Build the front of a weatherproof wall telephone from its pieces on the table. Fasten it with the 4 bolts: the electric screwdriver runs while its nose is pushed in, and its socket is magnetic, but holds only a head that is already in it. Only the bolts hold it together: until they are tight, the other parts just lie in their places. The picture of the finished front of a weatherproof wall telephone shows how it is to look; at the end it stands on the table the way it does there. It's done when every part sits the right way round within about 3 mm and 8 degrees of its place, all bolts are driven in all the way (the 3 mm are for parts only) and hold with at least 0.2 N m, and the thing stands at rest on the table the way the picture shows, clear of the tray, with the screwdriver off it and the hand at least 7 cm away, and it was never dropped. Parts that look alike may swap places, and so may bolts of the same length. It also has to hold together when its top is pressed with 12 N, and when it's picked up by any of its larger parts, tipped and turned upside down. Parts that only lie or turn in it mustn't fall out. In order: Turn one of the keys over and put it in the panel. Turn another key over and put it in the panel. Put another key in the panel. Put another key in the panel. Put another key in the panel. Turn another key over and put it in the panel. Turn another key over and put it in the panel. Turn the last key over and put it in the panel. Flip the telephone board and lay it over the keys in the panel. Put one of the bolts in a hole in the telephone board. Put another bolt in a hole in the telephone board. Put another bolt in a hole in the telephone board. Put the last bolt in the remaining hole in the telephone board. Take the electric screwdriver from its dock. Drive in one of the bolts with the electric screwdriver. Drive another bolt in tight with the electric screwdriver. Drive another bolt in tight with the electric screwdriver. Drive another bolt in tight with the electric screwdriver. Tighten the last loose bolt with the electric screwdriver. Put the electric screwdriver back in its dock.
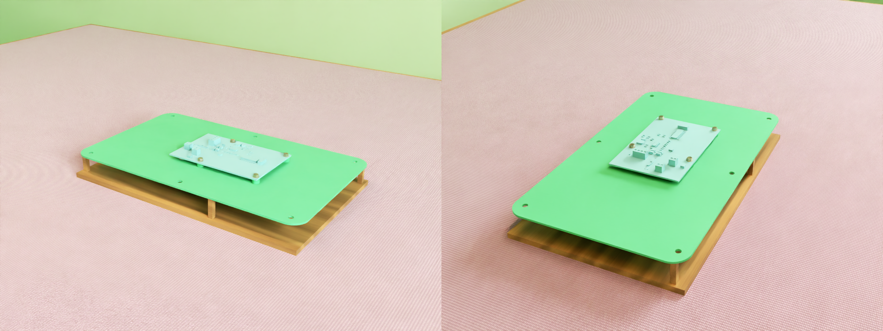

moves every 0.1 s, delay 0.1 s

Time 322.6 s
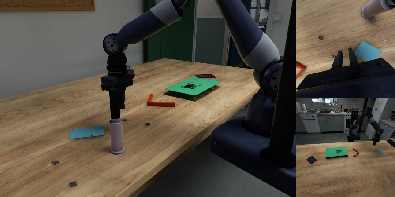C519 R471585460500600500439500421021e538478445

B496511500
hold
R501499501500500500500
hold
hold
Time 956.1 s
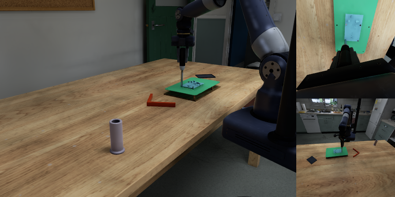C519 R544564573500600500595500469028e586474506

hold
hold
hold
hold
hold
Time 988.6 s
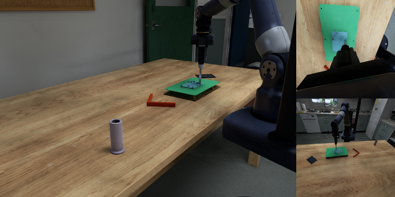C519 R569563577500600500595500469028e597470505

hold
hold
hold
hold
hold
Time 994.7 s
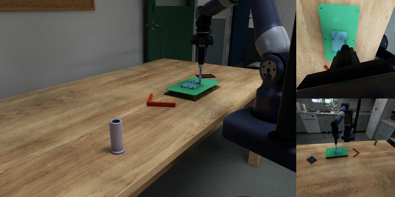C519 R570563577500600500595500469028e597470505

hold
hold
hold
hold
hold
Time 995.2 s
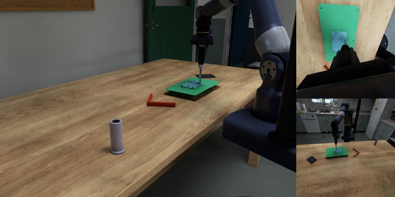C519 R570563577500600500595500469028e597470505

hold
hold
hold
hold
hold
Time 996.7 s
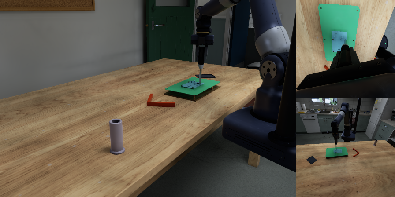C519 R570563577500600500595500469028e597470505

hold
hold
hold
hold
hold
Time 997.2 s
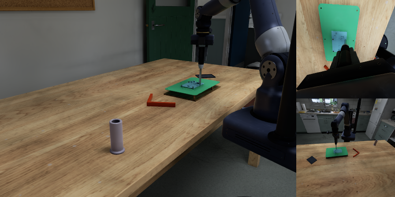C519 R569563577500600500595500469028e597470505

hold
hold
hold
hold
hold
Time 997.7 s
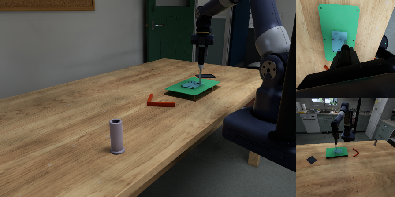C519 R569563577500600500595500469028e597470505

hold
hold
hold
hold
hold
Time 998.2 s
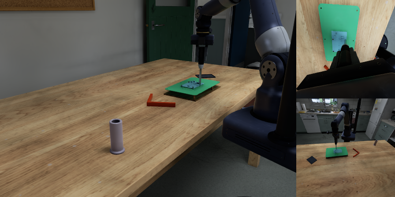C519 R569563577500600500595500469028e597470505

hold
hold
hold
hold
hold
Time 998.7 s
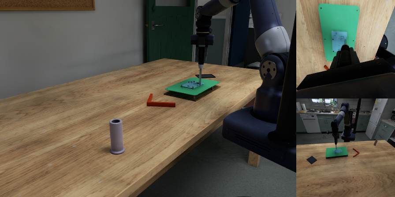C519 R569563577500600500595500469028e597470505

hold
hold
hold
R501503500
hold
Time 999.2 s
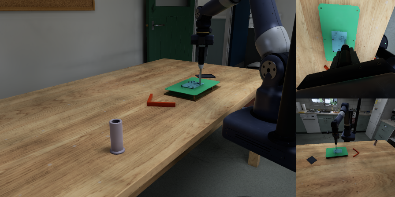C519 R569563577500600500595500469028e597470505

hold
R501504501
hold
R501503501
hold
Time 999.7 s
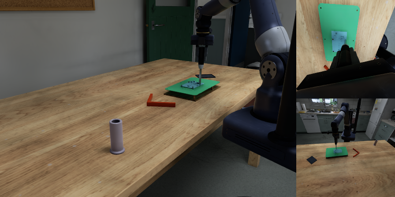C519 R569563577500600499595500469028e597470505

hold
hold
hold
hold
hold
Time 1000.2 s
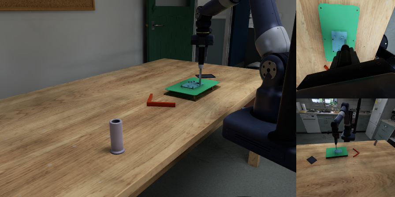C519 R569563577500600499595500469028e597470505

hold
hold
hold
hold
R501504500
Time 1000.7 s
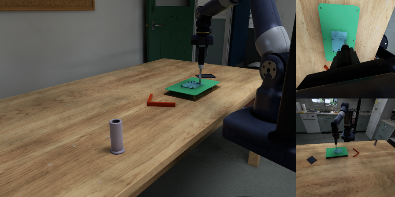C519 R569563577500600499595500469028e597470505

hold
R501503501
hold
hold
hold
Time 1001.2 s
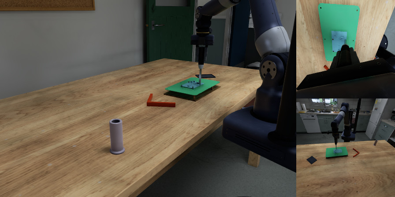C519 R569563577500600499595500469028e597470505

hold
hold
hold
hold
hold
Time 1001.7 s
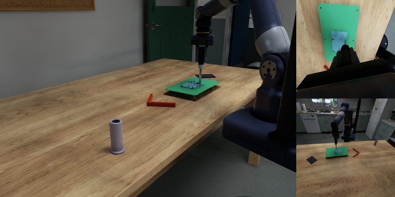C519 R569563577500600499595500469028e597470505

hold
hold
hold
hold
hold
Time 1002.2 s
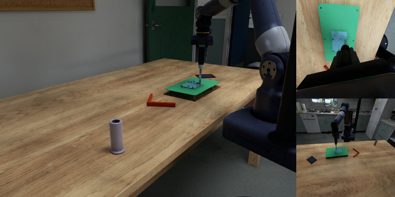C519 R569563577500600499595500469028e597470505

hold
hold
hold
hold
hold
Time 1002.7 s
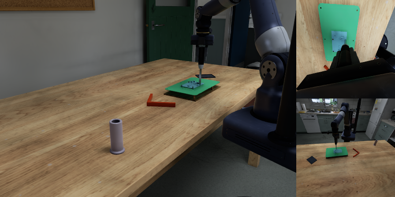C519 R569563577500600499595500469028e597470505

hold
R502503500
hold
R501503500
R500504500
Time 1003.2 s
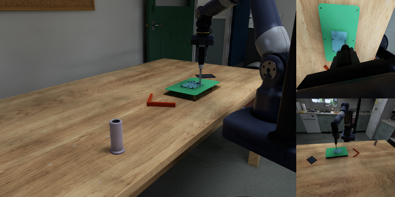C519 R570563577500600500595500469028e597470505

hold
R500503502
R501503502
hold
R502503501
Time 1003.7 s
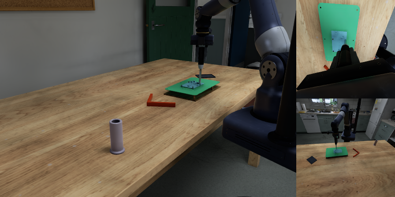C519 R569563577500600499595499469028e597470505

hold
hold
hold
hold
hold
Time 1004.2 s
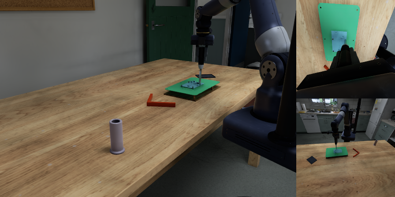C519 R569563577500600499595500469028e597470505

hold
hold
hold
hold
hold
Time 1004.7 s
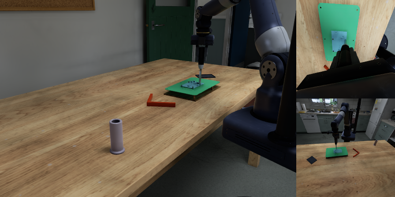C519 R569563577500600499595500469028e597470505

hold
R501503501
hold
hold
R501504501
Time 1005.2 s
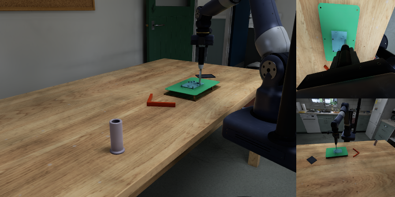C519 R569563577500600499595500469028e597470505

hold
R502503501
hold
hold
R501504500
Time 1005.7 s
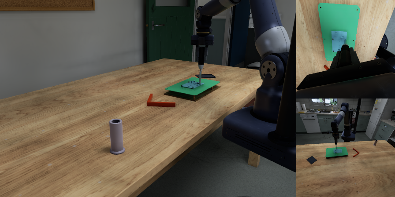C519 R570563577500600499595500469028e597470505

hold
R500503501
hold
hold
R501504502
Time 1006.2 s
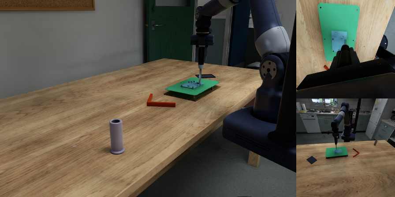C519 R569563577500600499595499469028e597470505

R502503502
R502503501
hold
hold
hold
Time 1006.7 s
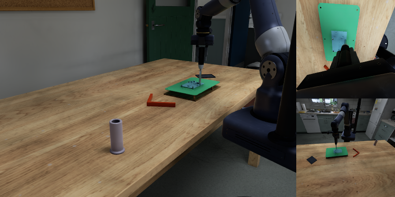C519 R569563577500600499595500469028e597470505

hold
hold
hold
hold
hold
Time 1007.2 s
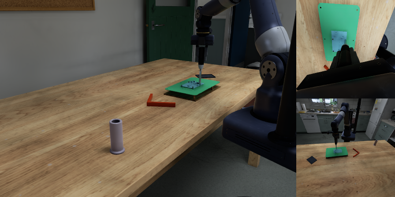C519 R569563577500600499595500469028e597470505

hold
hold
hold
hold
hold
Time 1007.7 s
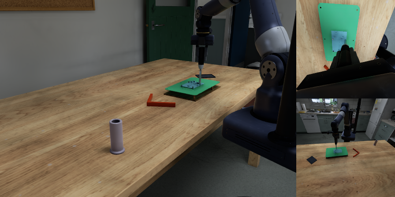C519 R569563577500600499595500469028e597470505

hold
hold
hold
hold
hold
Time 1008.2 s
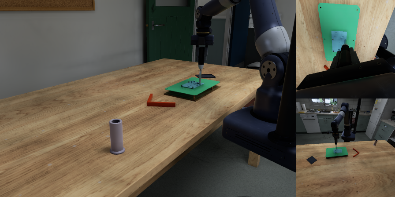C519 R569563577500600499595500469028e597470505

hold
hold
hold
hold
hold
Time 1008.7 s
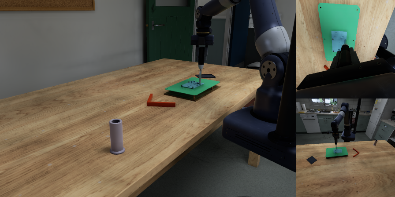C519 R569563577500600499595500469028e597470505

hold
hold
hold
hold
hold
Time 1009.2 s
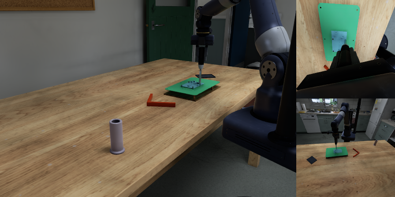C519 R569563577500600499595500469028e597470505

hold
hold
hold
hold
hold
hold
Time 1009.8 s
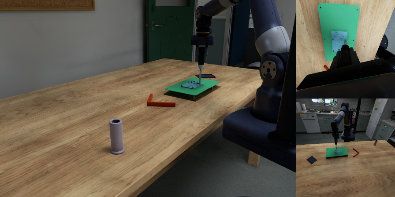C519 R569563577500600499595500469028e597470505

hold
hold
hold
hold
hold
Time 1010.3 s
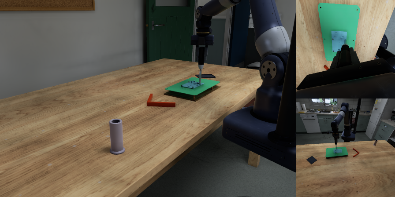C519 R569563577500600499595500469028e597470505

hold
hold
hold
hold
hold
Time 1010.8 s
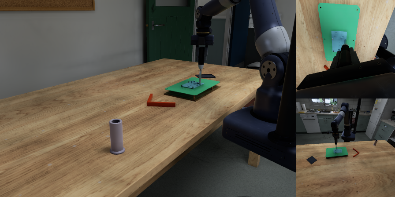C519 R569563577500600499595500469028e597470505

hold
hold
hold
hold
hold
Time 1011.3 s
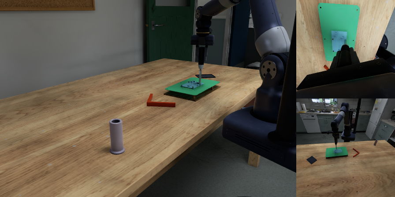C519 R569563577500600499595500469028e597470505

hold
hold
hold
hold
hold
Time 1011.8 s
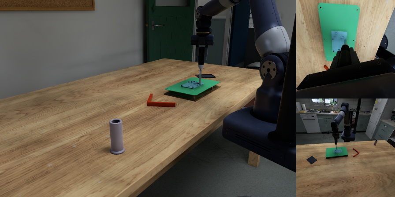C519 R569563577500600499595500469028e597470505

hold
hold
hold
hold
hold
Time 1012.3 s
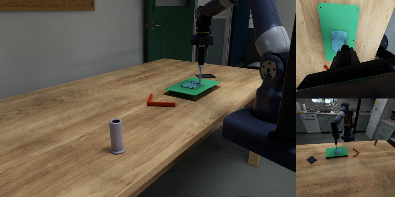C519 R569563577500600499595500469028e597470505

hold
hold
hold
hold
hold
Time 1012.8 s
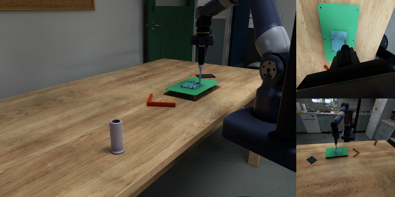C519 R569563577500600499595500469028e597470505

hold
hold
hold
hold
hold
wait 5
